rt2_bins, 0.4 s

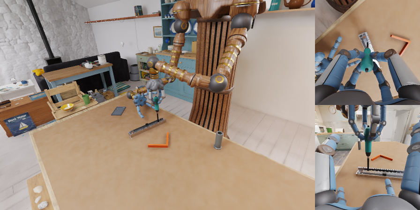R 566 -200 134, 9 100 0, 70 -6 -71, 195, tips 0 -112 179, 144 0 160, 0 109 179, -143 0 160. L 580 -87 211, 0 -1 -100, -19 98 0, 29, tips 0 23 178, 25 0 178, 0 -26 178, -24 0 178. Base. Camera 1251 656 737, -59 -64 -49, -71 70 -7

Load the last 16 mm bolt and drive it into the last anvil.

0 129 124 128 124 132 128 6 128 134 128 128 128 128 128 124 128 128 128 128 128 128 130 128 128 128 236 128 128 128 128 128 128 128 128 128 128 128 128 128 128 128
